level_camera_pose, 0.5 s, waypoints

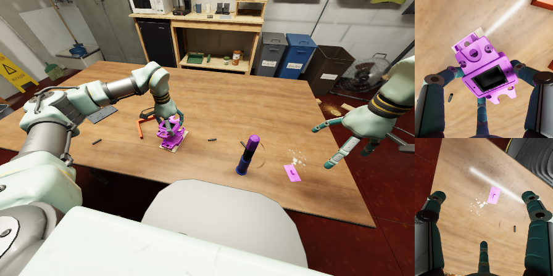R 406 359 251, 0 100 -1, -98 0 22, 142, tips 0 -82 147, 71 41 147, -71 41 147. L -168 466 445, 2 100 0, -92 2 38, 78, tips 0 59 146, 33 -26 146, -32 -25 146. Base. Camera 549, 0 78 63, 100 0 0
R601590313500600499402500522142t500500500i500500500m500500500 L458617361502600500408502538078t500500500i500500500m500500500 B500500500

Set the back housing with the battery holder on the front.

L461624356501600499408501538063t498486500i475512491m525509492
